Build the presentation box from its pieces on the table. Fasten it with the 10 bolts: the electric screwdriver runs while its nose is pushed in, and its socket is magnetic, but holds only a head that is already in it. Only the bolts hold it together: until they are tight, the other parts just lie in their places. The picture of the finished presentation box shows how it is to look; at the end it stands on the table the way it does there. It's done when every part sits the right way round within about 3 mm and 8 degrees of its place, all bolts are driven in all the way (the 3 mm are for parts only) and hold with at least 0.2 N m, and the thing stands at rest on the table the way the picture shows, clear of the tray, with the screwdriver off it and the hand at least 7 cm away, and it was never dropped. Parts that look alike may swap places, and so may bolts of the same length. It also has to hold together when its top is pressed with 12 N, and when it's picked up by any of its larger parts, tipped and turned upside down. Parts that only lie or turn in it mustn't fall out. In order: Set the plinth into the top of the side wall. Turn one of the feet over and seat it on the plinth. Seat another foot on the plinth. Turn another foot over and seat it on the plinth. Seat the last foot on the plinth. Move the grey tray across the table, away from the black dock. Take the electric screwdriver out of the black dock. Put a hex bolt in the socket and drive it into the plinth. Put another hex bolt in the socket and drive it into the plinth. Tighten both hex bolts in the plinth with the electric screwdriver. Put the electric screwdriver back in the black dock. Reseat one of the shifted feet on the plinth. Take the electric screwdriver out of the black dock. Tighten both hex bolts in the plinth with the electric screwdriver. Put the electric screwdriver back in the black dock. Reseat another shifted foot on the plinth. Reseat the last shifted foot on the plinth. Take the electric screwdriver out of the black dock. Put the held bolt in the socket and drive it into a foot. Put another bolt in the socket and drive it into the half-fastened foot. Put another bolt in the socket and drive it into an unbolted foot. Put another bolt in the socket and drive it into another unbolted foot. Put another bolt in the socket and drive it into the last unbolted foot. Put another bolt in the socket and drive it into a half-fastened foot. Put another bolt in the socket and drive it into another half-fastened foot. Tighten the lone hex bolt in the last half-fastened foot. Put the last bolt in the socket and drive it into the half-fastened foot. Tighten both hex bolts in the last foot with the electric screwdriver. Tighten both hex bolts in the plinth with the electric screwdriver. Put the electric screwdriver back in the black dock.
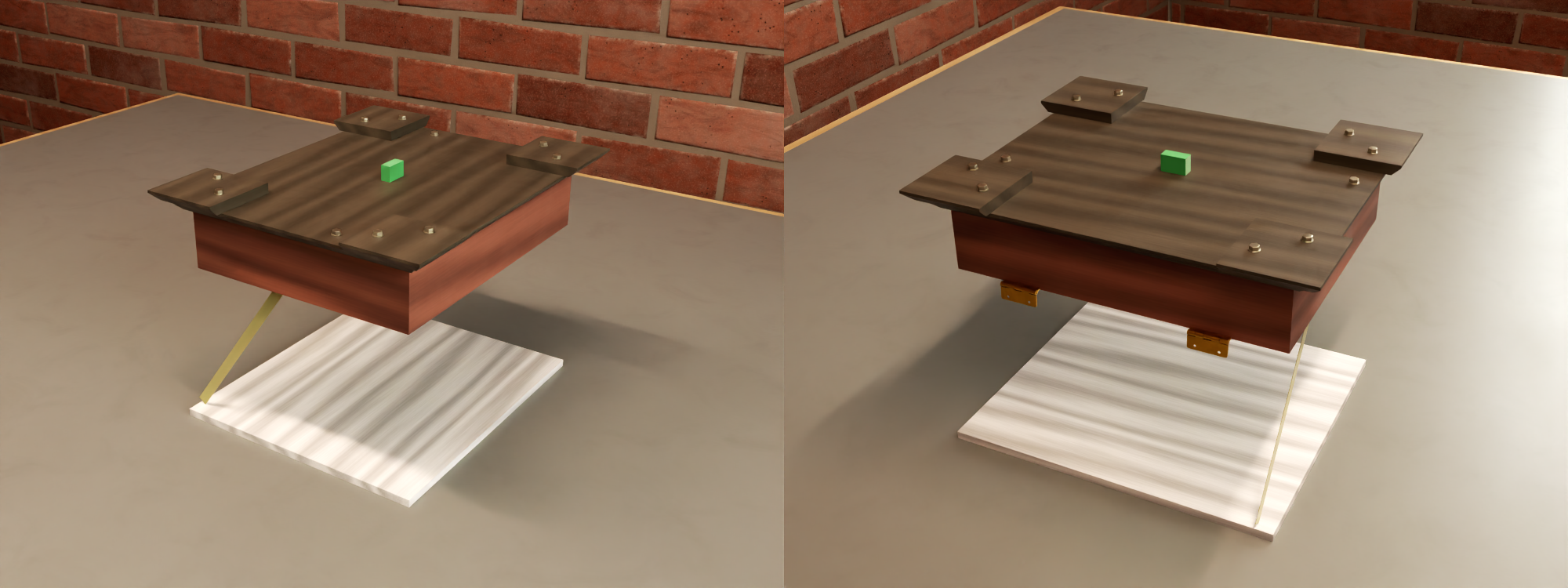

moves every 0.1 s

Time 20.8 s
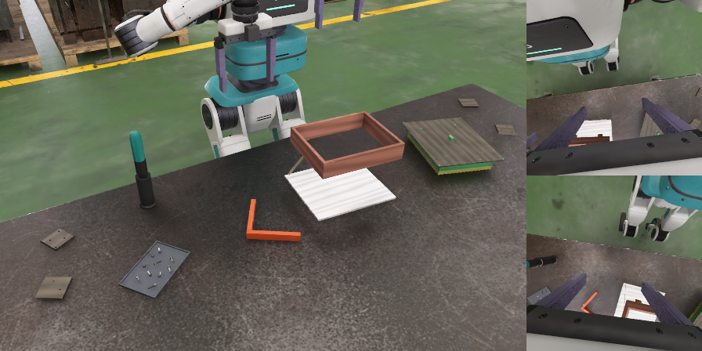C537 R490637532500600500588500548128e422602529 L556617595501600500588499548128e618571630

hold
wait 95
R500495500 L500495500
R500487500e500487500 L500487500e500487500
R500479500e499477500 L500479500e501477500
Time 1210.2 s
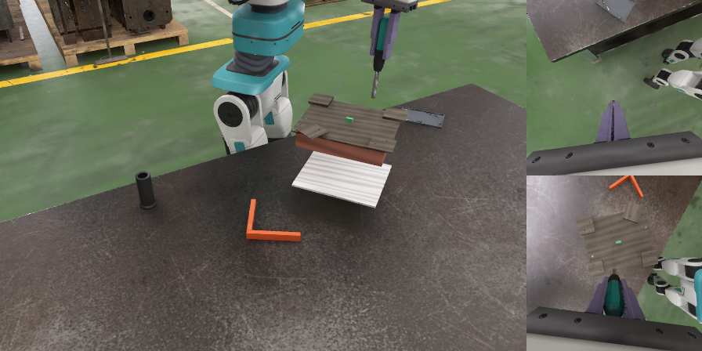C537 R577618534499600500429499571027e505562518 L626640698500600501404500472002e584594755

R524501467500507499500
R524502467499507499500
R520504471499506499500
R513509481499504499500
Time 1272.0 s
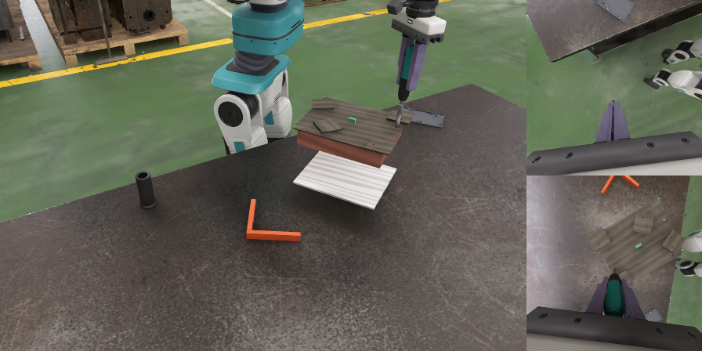C537 R588628511500600500460500592028e514567520 L626640698500600501404500472002e584593756

R499503501501480501500
R499502502500465500500
R498502502500459500500
R498502501501457500500
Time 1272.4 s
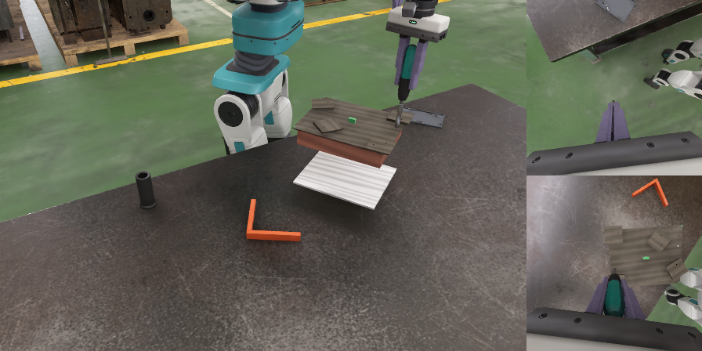C537 R588628512500600499420501560028e514567520 L626640698500600501404500472002e584593756

R498503500501457501500
R498502500501457501500
R498502500501457500500
R497503499500458500500e497500499
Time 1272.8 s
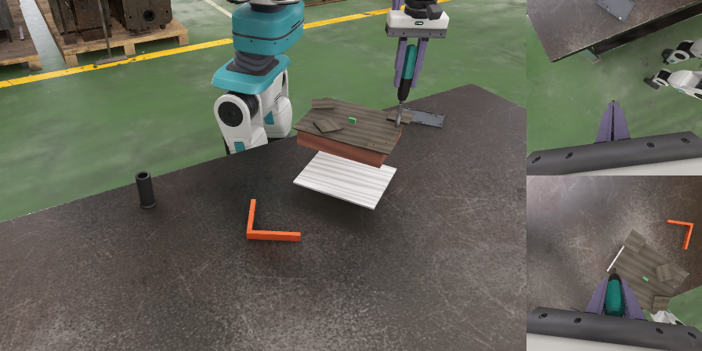C537 R587628512500600500400500500028e513569519 L626640698500600501404500472002e584593756

R498503499500458500500
R498502499500457500500
R498502498500457500500
R499502498500457500500
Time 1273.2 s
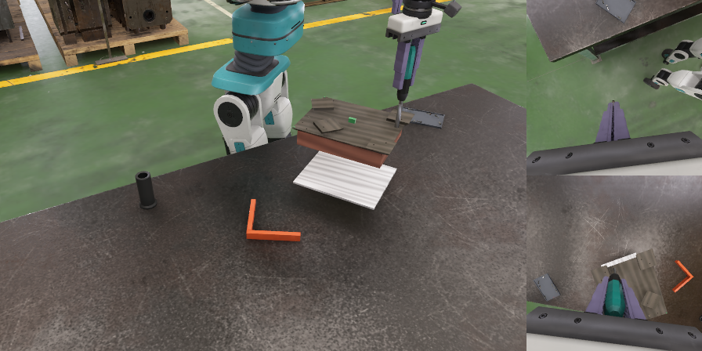C537 R586628511500600500420500440028e512569519 L626640698500600501404500472002e584594755

R499503498500458500500
R500503498500458500500
R500502497500457500500
R500502497500457500500
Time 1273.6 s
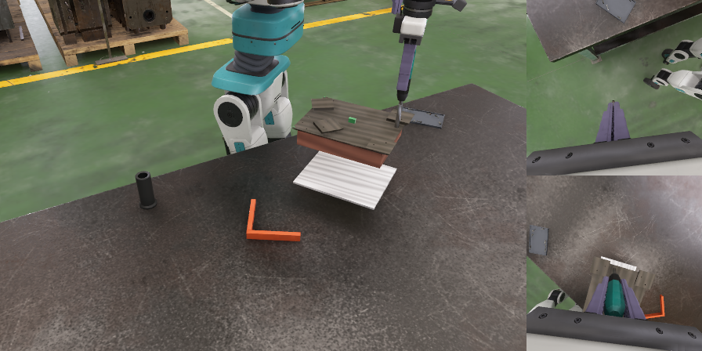C537 R586628511500600500472500404028e513570519 L626640698500600501404500472002e584594755

R500502497500457500500
R501502497500457500500e499499500
R501502498500457500500
R501501498500458499500
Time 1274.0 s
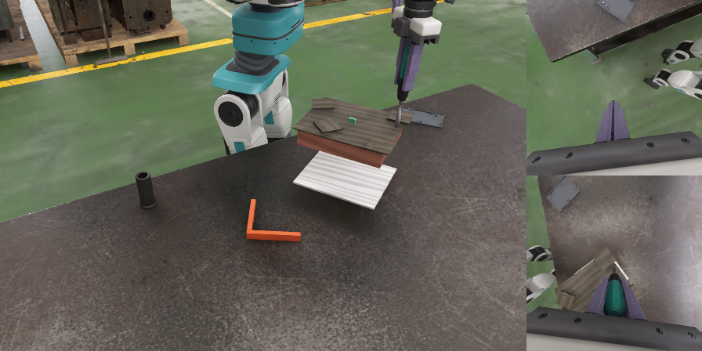C537 R586628510499600500536500407028e513570519 L626640698500600501404500472002e584593755

R501502498500458499500
R501502498500457500500
R501502499500457500500
R501501499500457500500
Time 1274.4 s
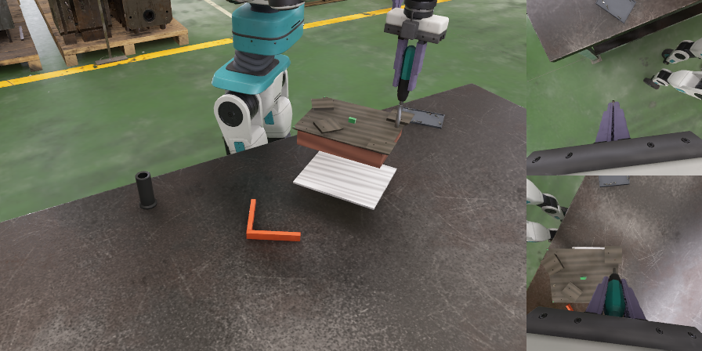C537 R587628509500600500584500446028e513571519 L626640698500600501404500472002e584593756

R501502499501457500500
R501502500501462500500
R501500501500477500500
R501499501
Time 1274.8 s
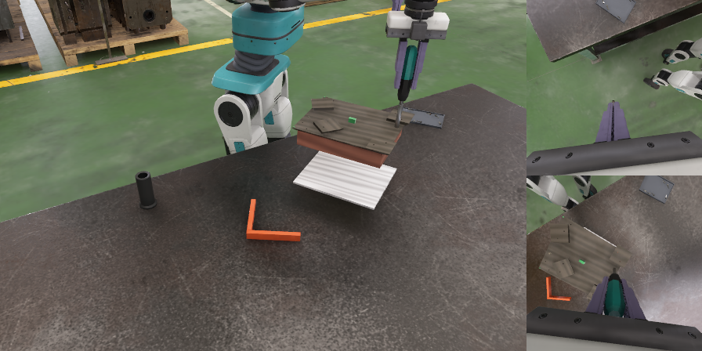C537 R587628509500600499599500488028e513572519 L626640698500600501404500472002e584593756

hold
hold
hold
hold
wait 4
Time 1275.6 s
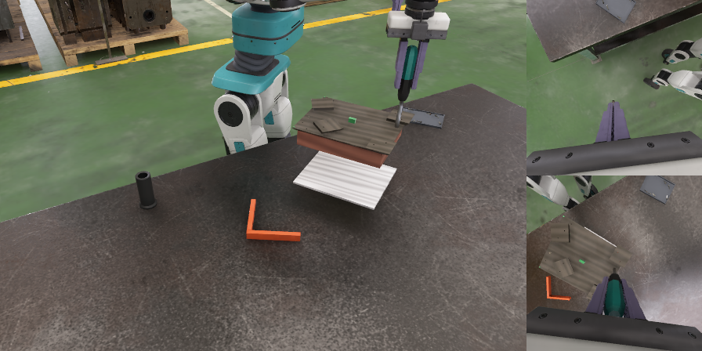C537 R588628509500600500599500488028e514572519 L626640698500600501404500472002e584593756

hold
hold
hold
hold
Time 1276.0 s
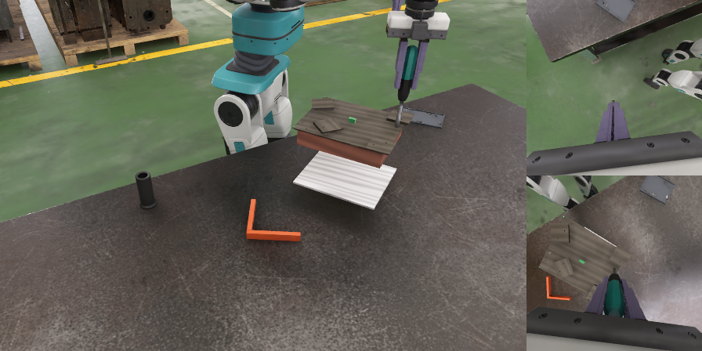C537 R588628509500600500599500488028e514572519 L626640698500600501404500472002e584593756

hold
hold
hold
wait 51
R500499500501505500500
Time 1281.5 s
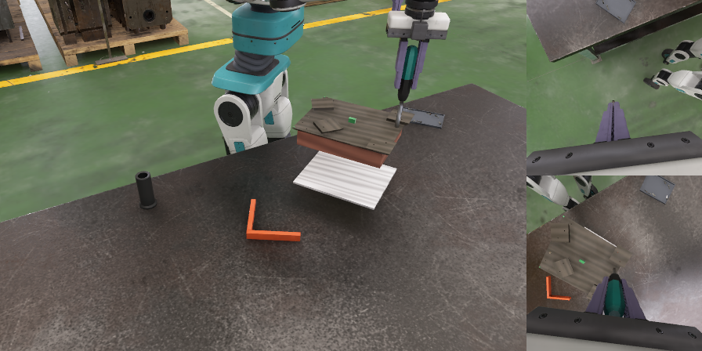C537 R588628509500600500599500487028e514572519 L626640698500600501404500472002e584593756

R499499501501524500500
R498499501500542500500e496496500
R498499502500549500500
R498499501501550500500
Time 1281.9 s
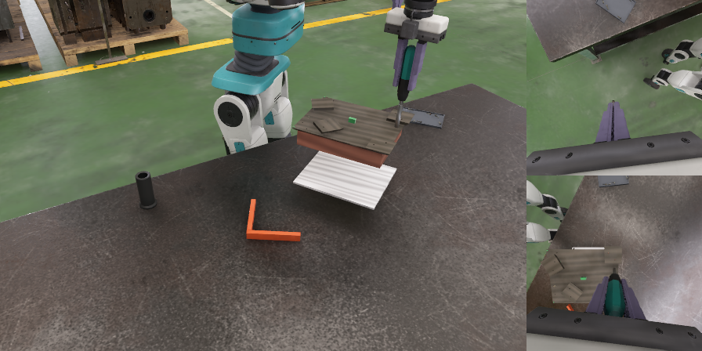C537 R587628510500600500573500432028e513571519 L626640698500600501404500472002e584593755

R499500502501550500500
R499500502500551500500
R500499503500551500500
R500499502500551500500e498496500
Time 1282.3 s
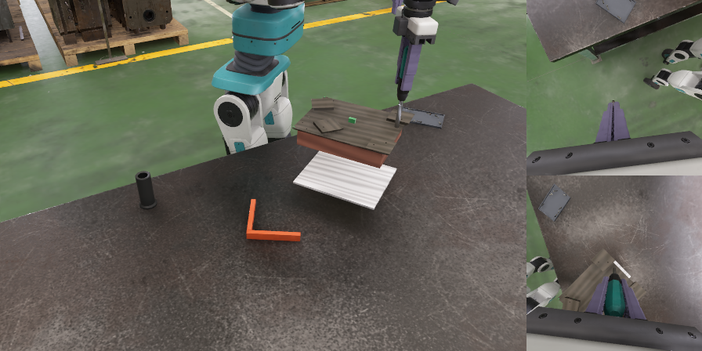C537 R586628510500600500504500400028e513571519 L626640698500600501404500472002e584593755

R500499502500550500500
R500499502500550499500
R501499501500551499500
R501499501500551500500
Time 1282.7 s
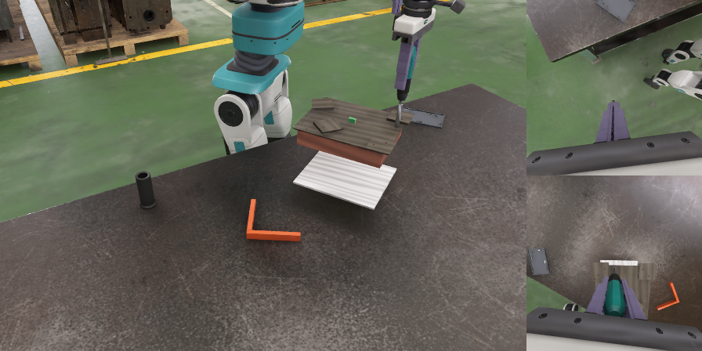C537 R586628511500600500433500426028e512570519 L626640698500600501404500472002e584593756

R502499501500551500500e502495503
R502499501499551500500
R502499501499550500500
R502499500500550500500
